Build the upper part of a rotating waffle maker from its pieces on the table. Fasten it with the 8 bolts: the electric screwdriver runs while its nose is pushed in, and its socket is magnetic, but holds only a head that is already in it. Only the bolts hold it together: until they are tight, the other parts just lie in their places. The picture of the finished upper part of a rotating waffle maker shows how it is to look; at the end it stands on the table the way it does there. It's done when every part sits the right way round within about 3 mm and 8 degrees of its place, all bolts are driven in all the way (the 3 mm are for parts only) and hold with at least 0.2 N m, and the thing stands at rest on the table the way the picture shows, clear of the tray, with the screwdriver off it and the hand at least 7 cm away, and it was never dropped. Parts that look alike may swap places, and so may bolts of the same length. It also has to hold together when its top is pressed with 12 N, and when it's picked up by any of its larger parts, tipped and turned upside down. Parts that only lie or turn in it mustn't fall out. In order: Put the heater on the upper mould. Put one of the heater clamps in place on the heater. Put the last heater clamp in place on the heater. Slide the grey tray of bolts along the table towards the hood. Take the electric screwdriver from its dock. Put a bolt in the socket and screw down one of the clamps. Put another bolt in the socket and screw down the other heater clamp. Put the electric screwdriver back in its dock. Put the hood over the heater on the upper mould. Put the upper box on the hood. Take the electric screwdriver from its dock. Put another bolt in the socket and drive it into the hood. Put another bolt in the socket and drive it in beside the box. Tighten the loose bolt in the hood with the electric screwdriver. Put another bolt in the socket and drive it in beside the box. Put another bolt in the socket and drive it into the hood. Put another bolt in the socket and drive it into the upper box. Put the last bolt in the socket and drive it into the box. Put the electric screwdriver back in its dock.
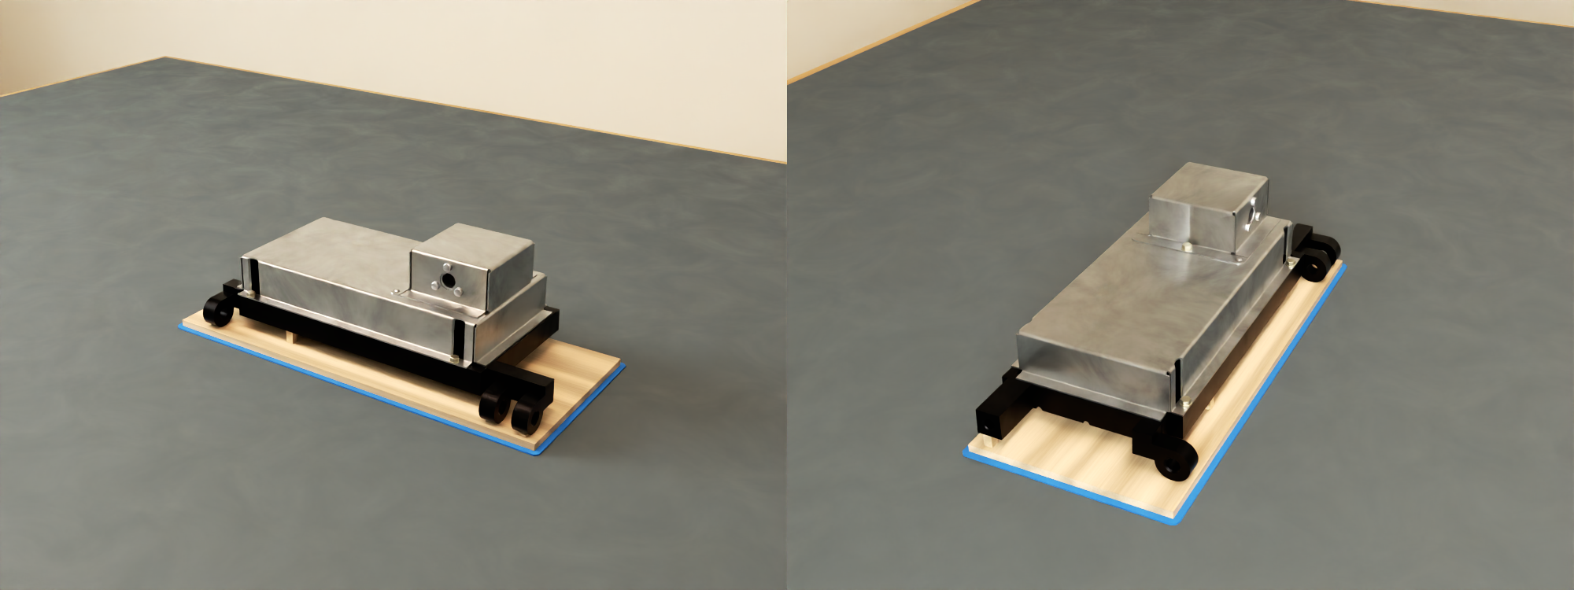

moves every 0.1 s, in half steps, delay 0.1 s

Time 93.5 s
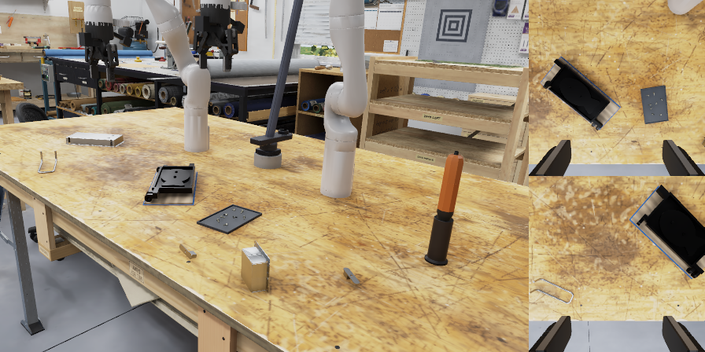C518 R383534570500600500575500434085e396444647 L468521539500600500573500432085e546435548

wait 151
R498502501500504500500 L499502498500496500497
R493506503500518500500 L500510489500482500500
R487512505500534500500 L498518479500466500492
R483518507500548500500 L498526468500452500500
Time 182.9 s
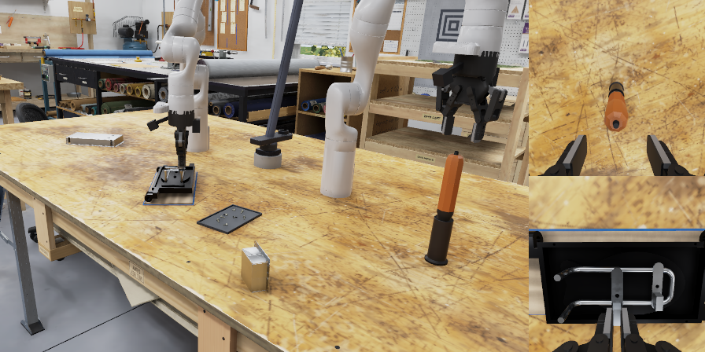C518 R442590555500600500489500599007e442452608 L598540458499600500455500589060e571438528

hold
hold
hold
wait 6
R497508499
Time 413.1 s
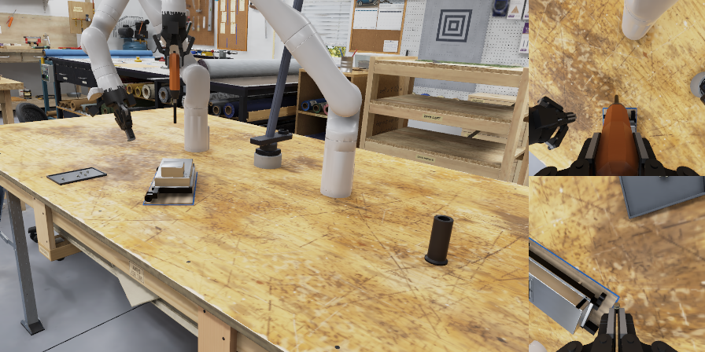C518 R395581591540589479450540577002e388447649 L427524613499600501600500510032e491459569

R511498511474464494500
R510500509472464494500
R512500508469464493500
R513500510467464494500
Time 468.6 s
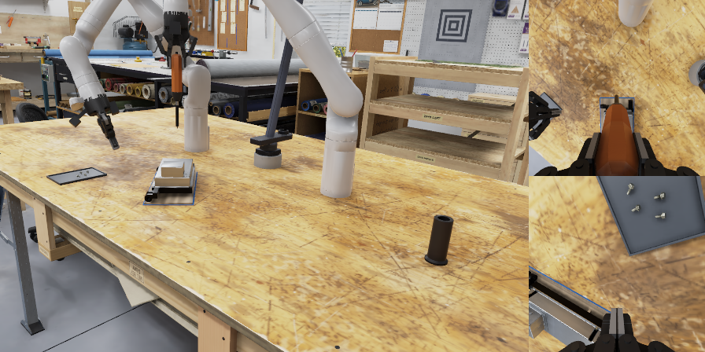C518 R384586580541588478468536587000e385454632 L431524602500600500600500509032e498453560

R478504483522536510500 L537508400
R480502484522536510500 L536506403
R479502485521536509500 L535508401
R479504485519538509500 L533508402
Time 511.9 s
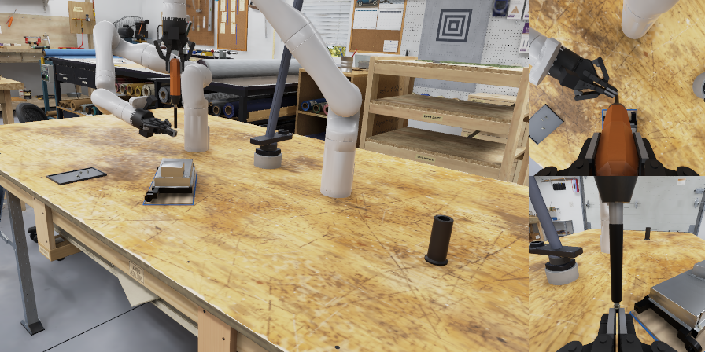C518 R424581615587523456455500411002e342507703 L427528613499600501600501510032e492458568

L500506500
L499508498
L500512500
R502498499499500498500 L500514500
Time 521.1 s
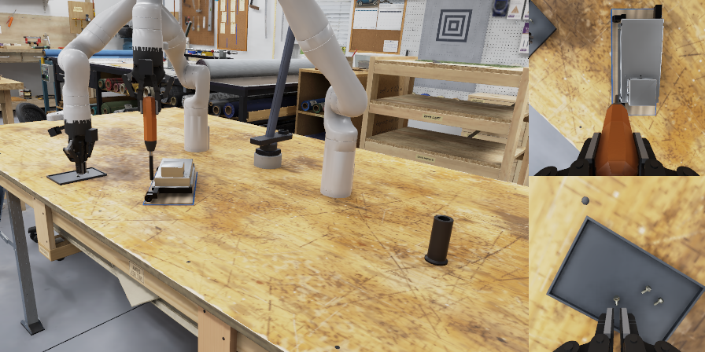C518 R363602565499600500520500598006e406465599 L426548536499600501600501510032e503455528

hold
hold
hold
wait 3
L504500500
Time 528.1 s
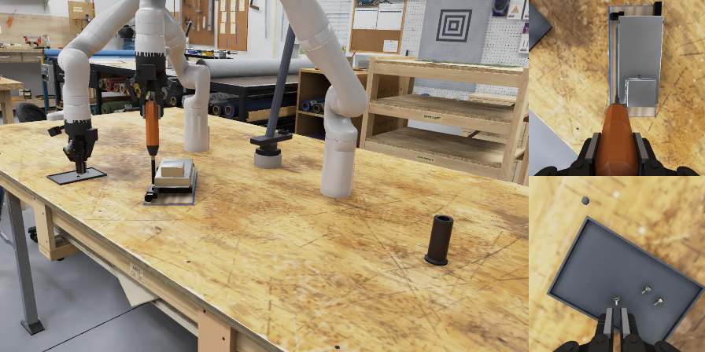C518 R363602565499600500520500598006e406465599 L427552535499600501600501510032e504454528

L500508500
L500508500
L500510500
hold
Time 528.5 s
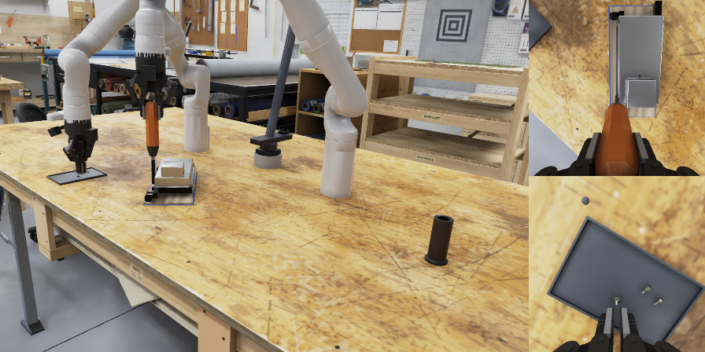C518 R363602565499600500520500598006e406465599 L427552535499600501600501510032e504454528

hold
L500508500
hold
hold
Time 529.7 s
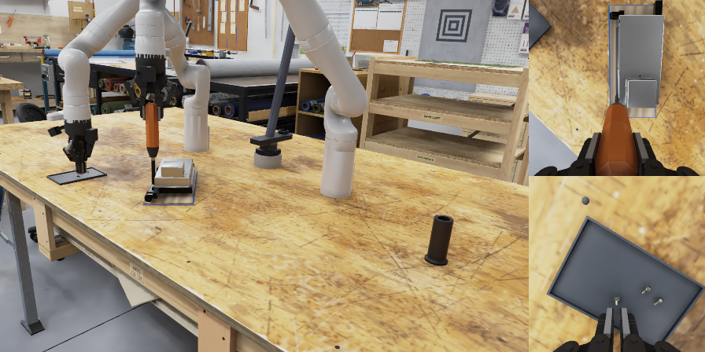C518 R363602565499600500520500598006e406465599 L427553535499600501600501510032e504454528

hold
L502510499
hold
hold
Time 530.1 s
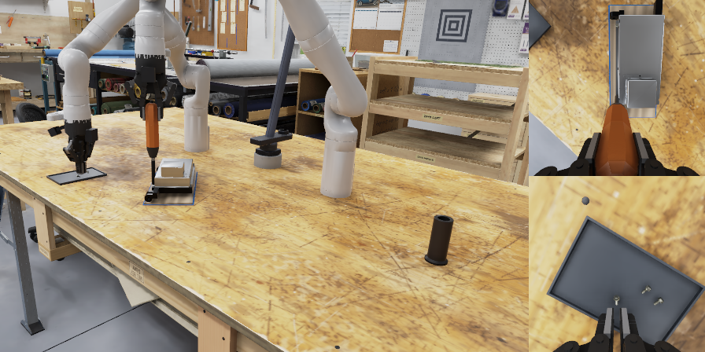C518 R363602565499600500520500598006e406465599 L427553535499600501600501510032e504454528

L500510500
hold
hold
L502510499
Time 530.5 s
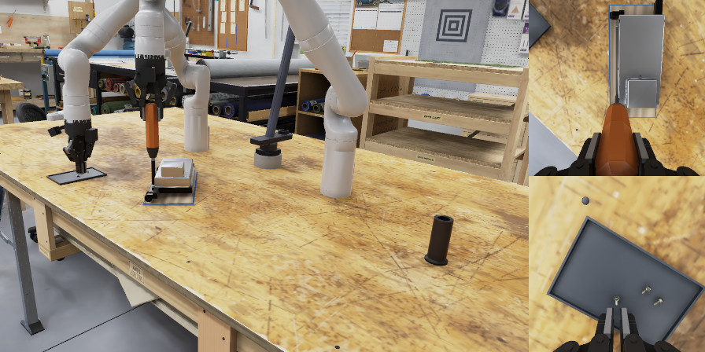C518 R363602565499600500520500598006e406465599 L427553535499600501600501510032e503455528

hold
hold
L500510500
hold
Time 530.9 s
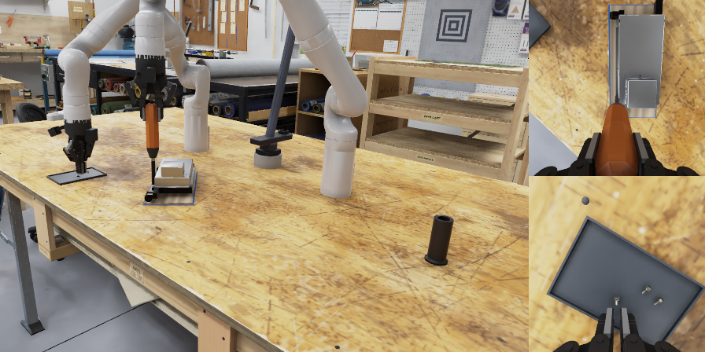C518 R363602565499600500520500598006e406465599 L427553535499600501600501510032e503454528

hold
L502510499
hold
hold
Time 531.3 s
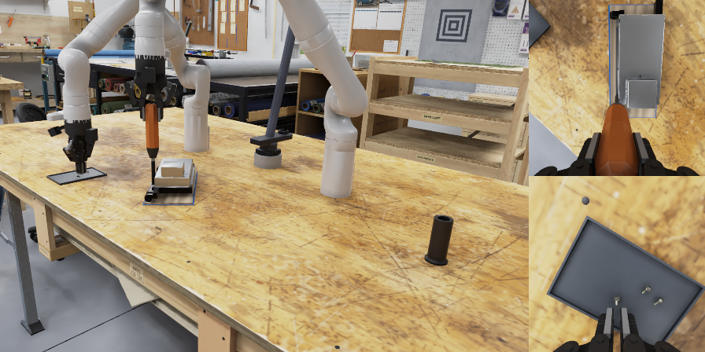C518 R363602565499600500520500598006e406465599 L427553535499600501599501510032e503455528

hold
hold
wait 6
R500502500
R502506499
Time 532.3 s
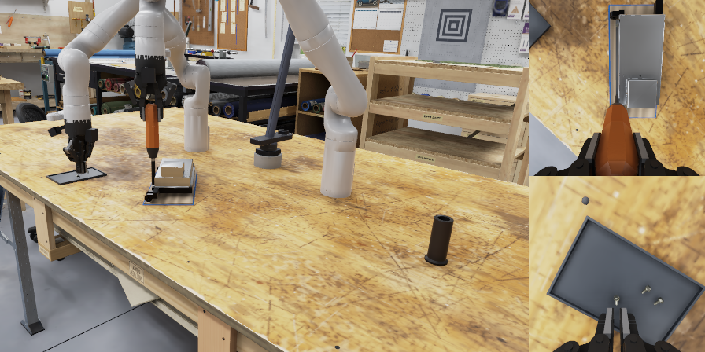C518 R363602565499600500520500598006e406465599 L427553535499600501600501510032e503455528

R502510499
R502510499
R500508500
R500508500
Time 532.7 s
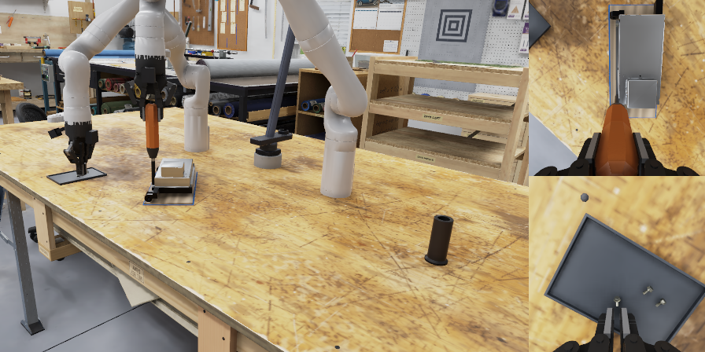C518 R364604565499600500520500598006e406466598 L427553535499600501600501510032e503455528

R500508500
hold
R498502501
hold
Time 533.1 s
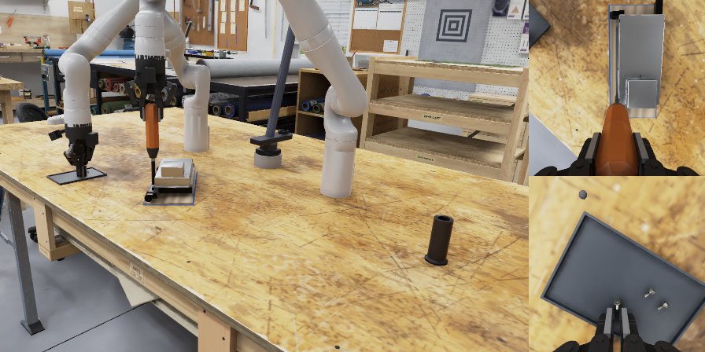C518 R364605565499600500520500598006e406467598 L427553535499600501600501510032e503455528

R496502502
R496500502
R496500502
R497502499
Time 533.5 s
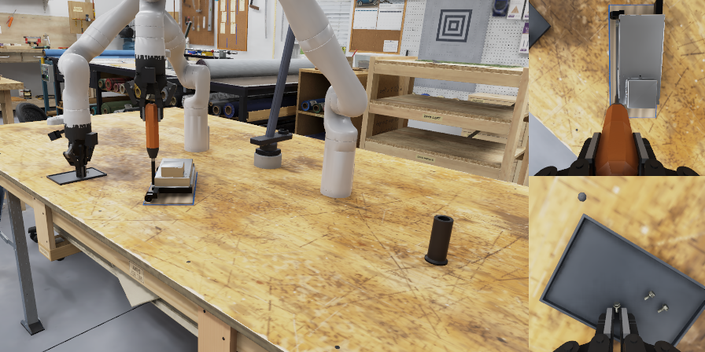C518 R363605565499600500520500598006e405467598 L427553535499600501600501510032e503455528

R499504498500500500494
hold
hold
hold
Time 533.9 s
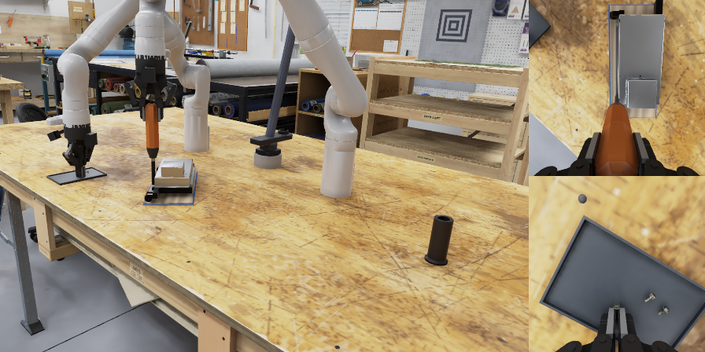C518 R362606565499600500520500598002e405467598 L427553535499600501600501510032e503455528

hold
hold
hold
hold
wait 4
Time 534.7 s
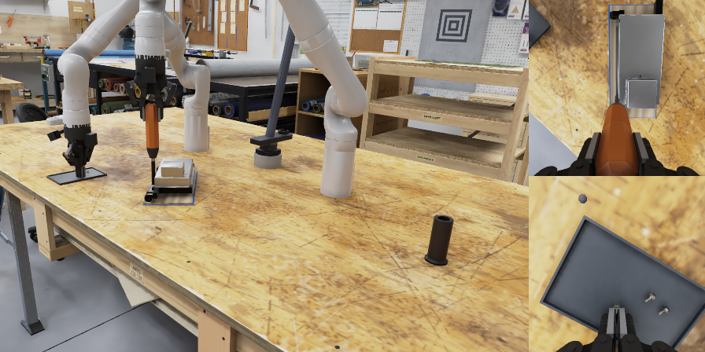C518 R363606565499600500520500598002e405467598 L427553535499600501600501510032e503455528

hold
hold
hold
hold
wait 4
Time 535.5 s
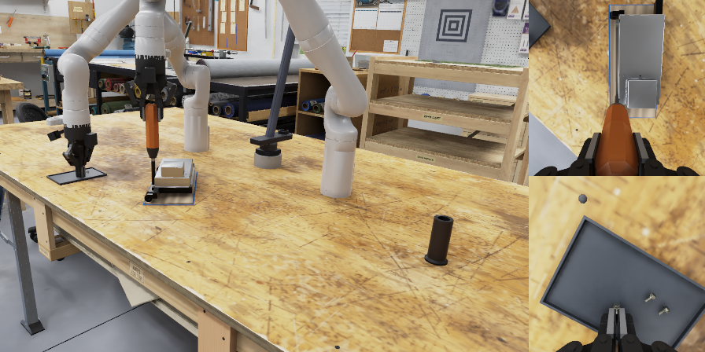C518 R363606565499600500520500598002e405467598 L427553535499600501600501510032e503455528

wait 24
R501496502 L500508500
R501478502499498498500 L500500500
R503460503497492497500 L502490499
R510448509494478492500 L502484499
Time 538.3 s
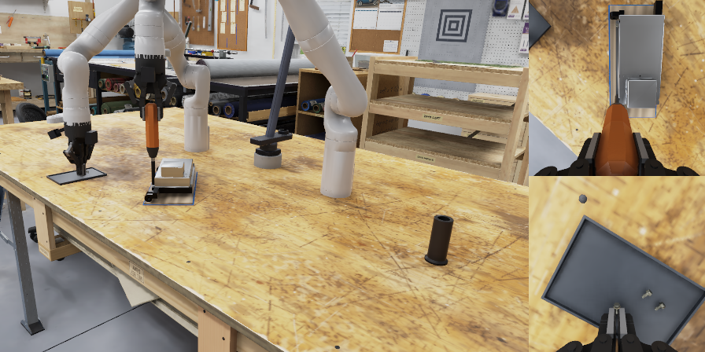C518 R363601565500600499518501598002e405464601 L427552535499600501600501510032e504454528

R523452519492466486500 L500474500
R524454521487460484500 L496452502499500498500
R526458522487456484500 L495436509
R524462521485456485500 L495430526
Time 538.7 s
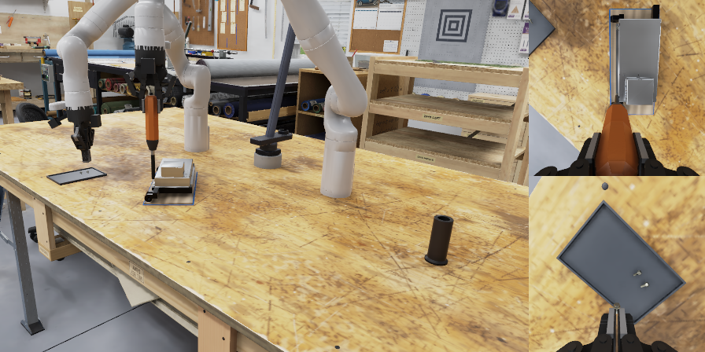C518 R367593569509599494494507600002e401458610 L427546535500600501600500510032e504454528

R526466520483458485500 L498428546
R524474521483460485500 L500436567
R526478520481460486500 L502452579
R526482520479460487500e455496558 L503466590
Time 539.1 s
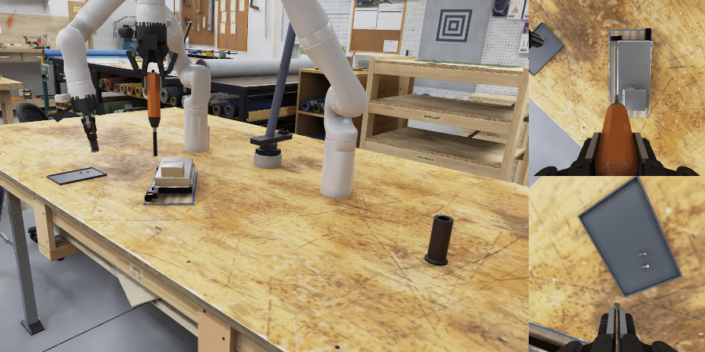C518 R373586573522597487465520591002e395454622 L426533547500600501600500510032e505452534

R524484521478460488500 L500472595
R524486521478462488500 L502478599
R524488521478462488500 L501482597
R526492520476462490500 L502484599
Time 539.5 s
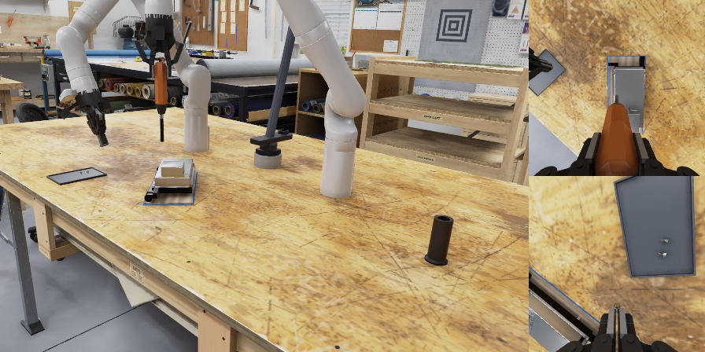C518 R379582578536591480440539570002e385453636 L427527569500600501600500510032e502451545

R523494519475464491500 L500486600
R526494520473464492500 L500486600
R524496521471464493500 L501486597
R526498520470466491500e453520550 L502488599
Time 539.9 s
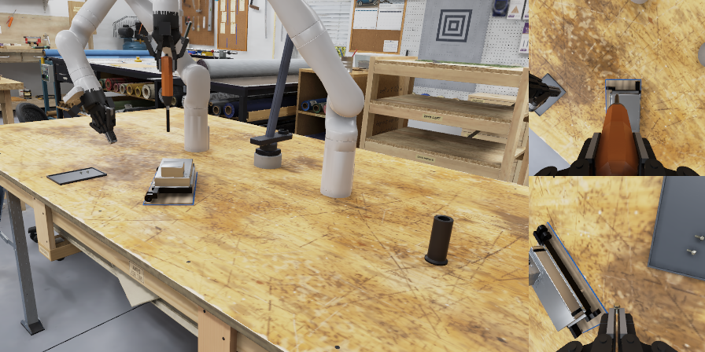C518 R384581581546585475428552546002e379454642 L427525588500600501600500510032e499453553

R526498520468466491500 L499486596
R526496520467466494500 L499486587
R524498521467466494500 L499490570
R526498522465466493500 L499496550
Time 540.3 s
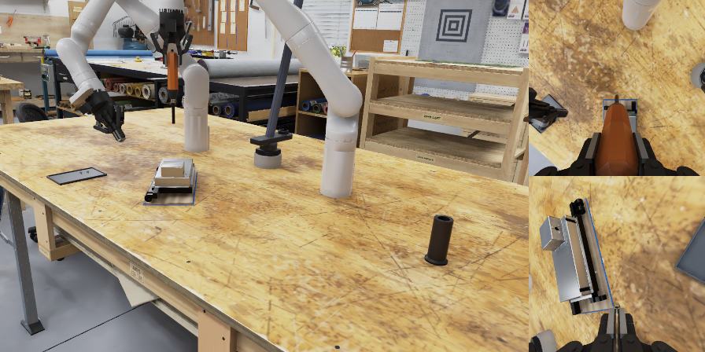C518 R390580586558575469423564509002e368460654 L427522609500600501600500510032e492458568

R526498522463468494500 L500502532
R526498522460470497500 L500504515
R527500523460470497500 L500504506
R528500525457470496500 L500504500
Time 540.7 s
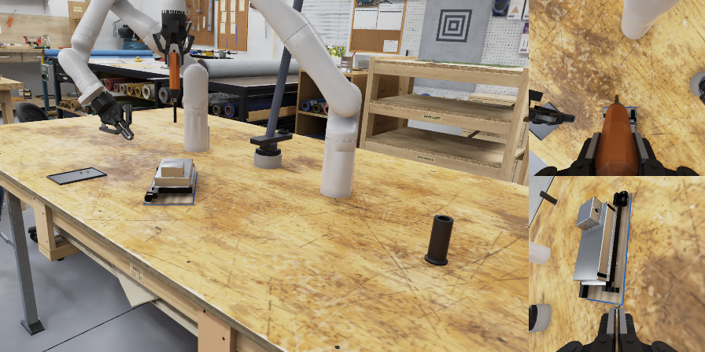C518 R395580591567565464426563477002e361465662 L427523613500600501600500510032e491459570

R528498525455470497500 L500502500
R530498525454472498500
R531498524452472498500 L500500500
R530498526447474498500
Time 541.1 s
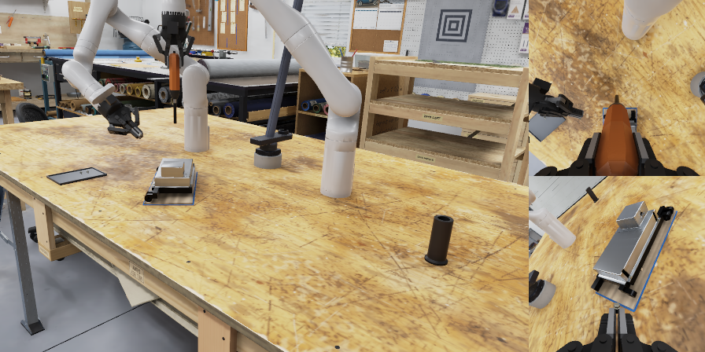C518 R402579597577549460438548438002e349480678 L427524613500600501600500510032e491459570

R531498528445476499500
R535498531444478500500
R540498533444480501500
R548498543451484501500
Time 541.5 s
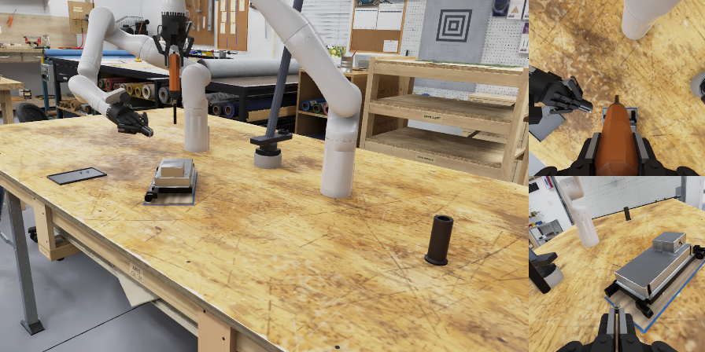C518 R408579603584534457449521417002e343494690 L427524613500600501600500510032e491459570

R555498549459486500500
R553500545476492499500
R547504539
R532508530
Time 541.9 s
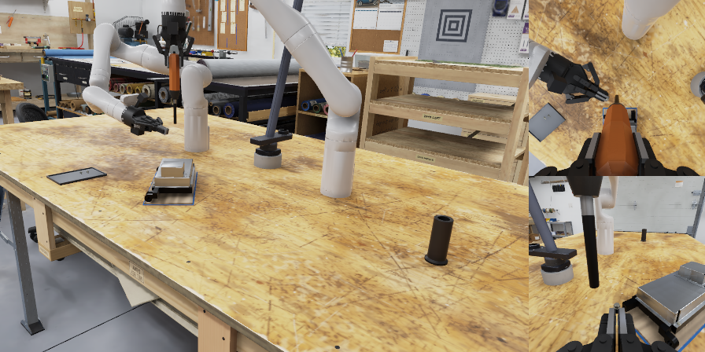C518 R420579613587523456455499411002e342510706 L427524613500600501600500510032e491459570

R518510518
R511508506
R508506499
R506504498
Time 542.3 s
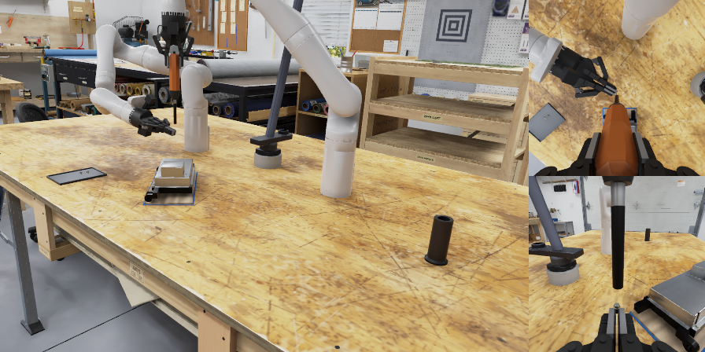C518 R423581616587523456455500411002e343511708 L427524613500600501600500510032e491459570

R504502498
R504502498
hold
R502500499
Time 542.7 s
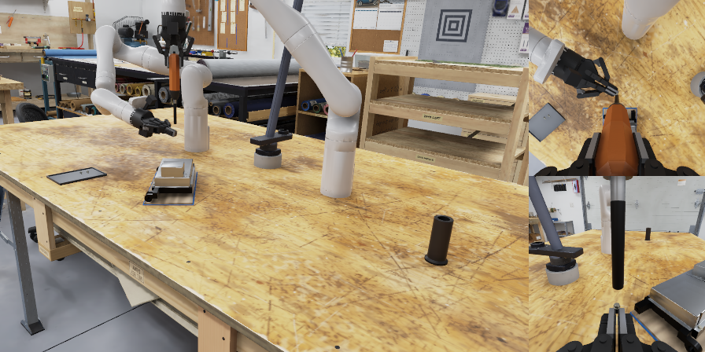C518 R424581615587523457455500410002e342512707 L427524613500600501600500510032e491459570

hold
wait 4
R500500500498500501500
hold
hold
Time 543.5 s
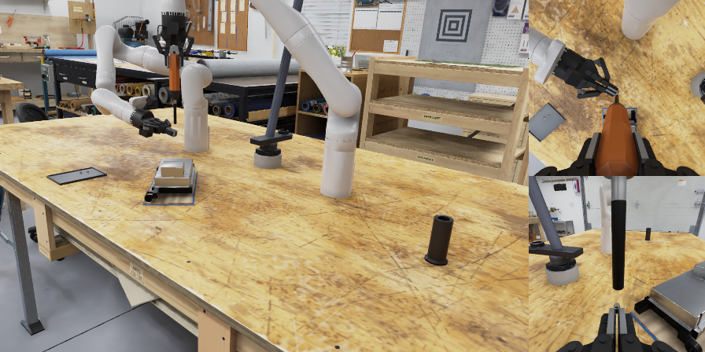C518 R424581615587523456455499410002e342512707 L427524613500600501600500510032e491459570

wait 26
L502498499
L503500501
L503504501
L501508502
L500510500
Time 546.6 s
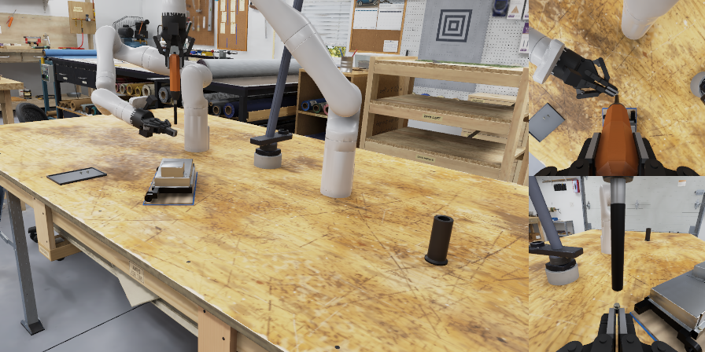C518 R424581615587523456455499411002e342512707 L427525614500600501600500510032e492458570

L502510499
L500508500
L500504500
L500506500
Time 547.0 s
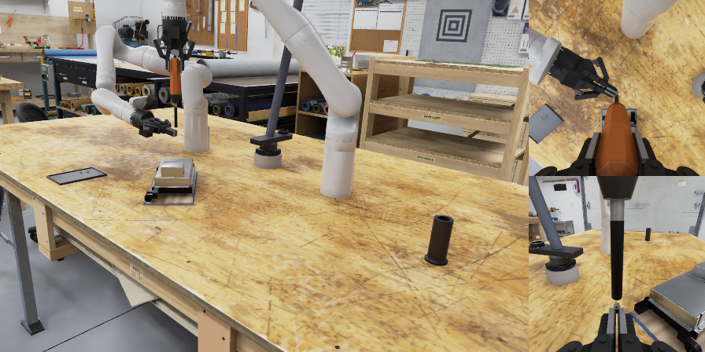C518 R424581615587523456455499411002e342512707 L427527614500600501600500510032e492458569

L500508500
L500506500
R500498500 L500506500
L500508500
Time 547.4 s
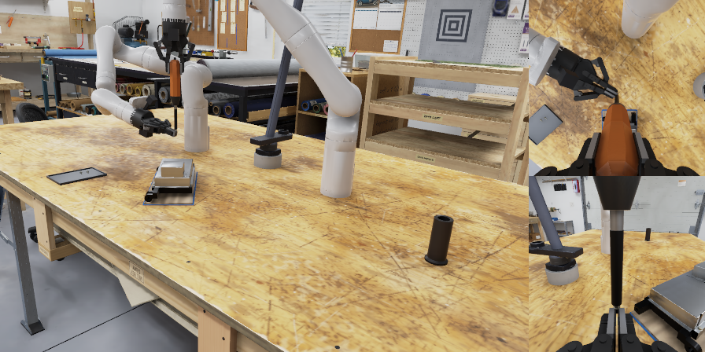C518 R424581615587523456455499410002e342512707 L427529614500600501600500510032e492458569

R500498500 L500512500
R502498499498500496500 L500514500
R502496499497500493500 L500512500
R502496499495500489500
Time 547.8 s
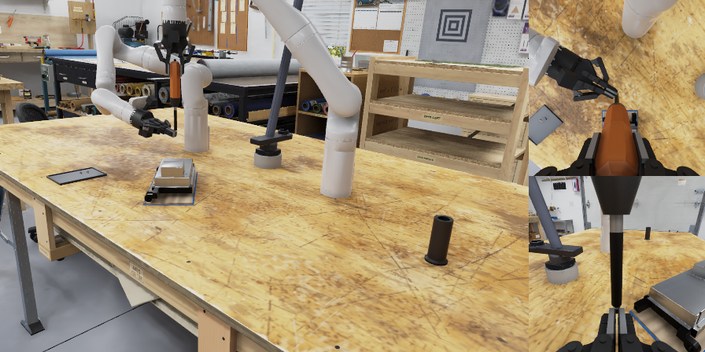C518 R424582615587522456455499411002e342514707 L427530614499600501600501510032e492458569

R502496499494500490500
R502496499493500488500 L501508502
R503496501495500487500 L499506503
R500498500496500491500 L498504501
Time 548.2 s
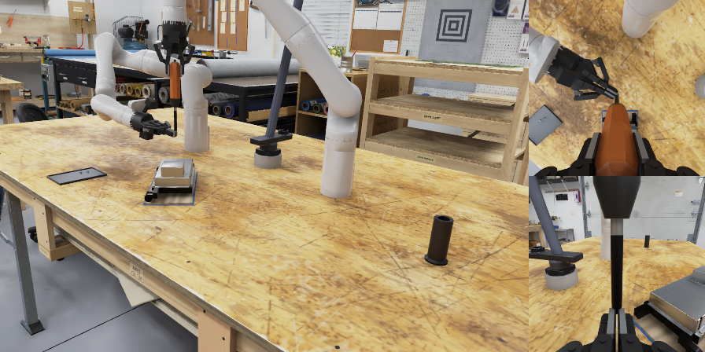C518 R424582615588515455455499411002e341519709 L427531614499600501600501510032e492458569

L500498500
hold
L500500500
hold
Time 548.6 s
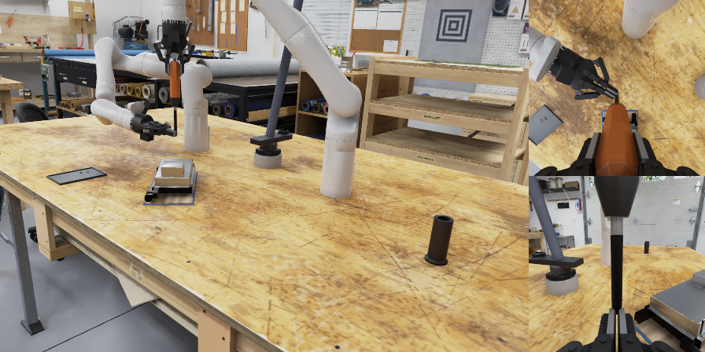C518 R424582615589511455455499411002e341523709 L427530614499600501600500510032e492458569

hold
hold
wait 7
R502500499500500500514
R502500499500500500509
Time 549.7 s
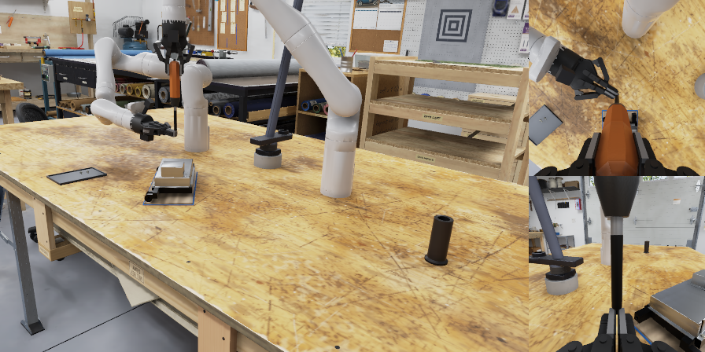C518 R424582615589511455455499411002e341523709 L427530614500600501600500510032e492458569

R500498500
hold
L501498502
hold
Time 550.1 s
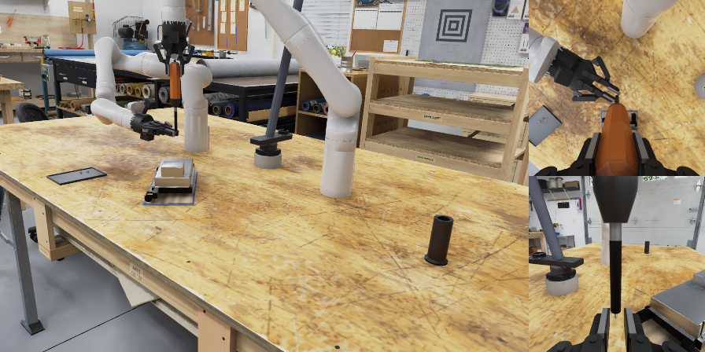C518 R425581615589511455455499411015e341523709 L427531614500600501600500509032e491459569

hold
hold
hold
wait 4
L500484500
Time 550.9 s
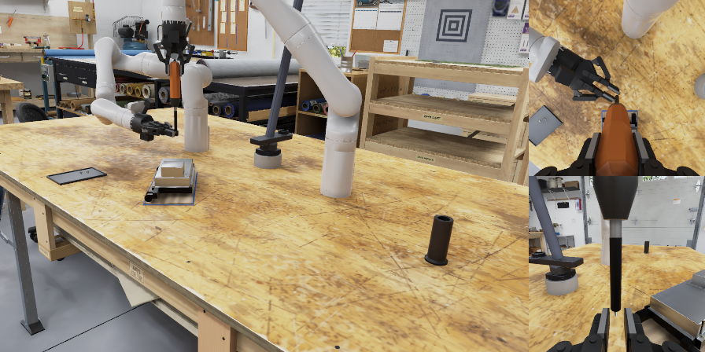C518 R424582615589511455455499411015e341523709 L427530614500600501600500510032e492458569

L501468497
L513464479
L531476455
R488500492 L527488456
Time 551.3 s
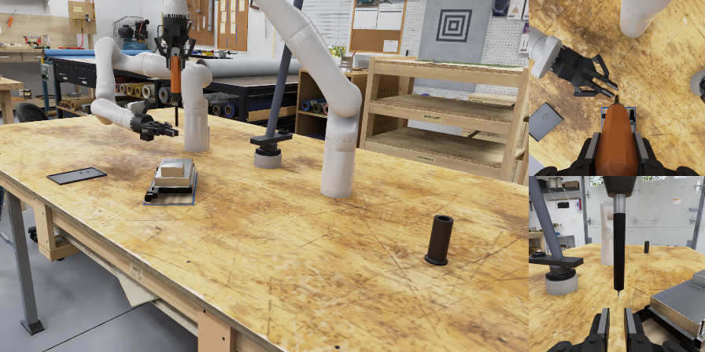C518 R424582615589511455455499411015e341523709 L430525609499600501600500509032e496455566

R475502482502500499500 L513494479
R460504471514502498500
R451504464535504496503
R453504465552508494500
